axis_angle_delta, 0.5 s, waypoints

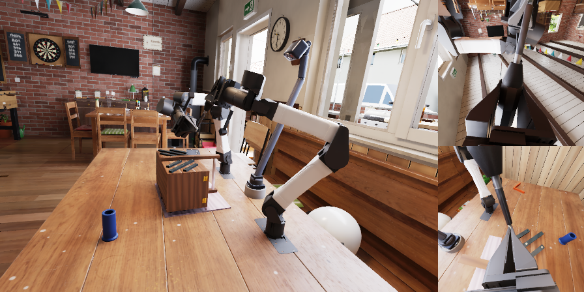R 309 21 320, -25 85 -46, 89 38 23, 1. L 262 53 439, 37 -91 18, 88 40 25, 34. Camera 474 923 483, -28 -93 -24, -96 27 7

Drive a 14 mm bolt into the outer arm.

right position: 0.1 0.0 -0.2; rotation: -0.83 -0.44 -0.36 0.8; gripper: 0.0
left position: 0.1 0.1 0.0; rotation: 0.00 0.00 1.00 0.1; gripper: 2.3
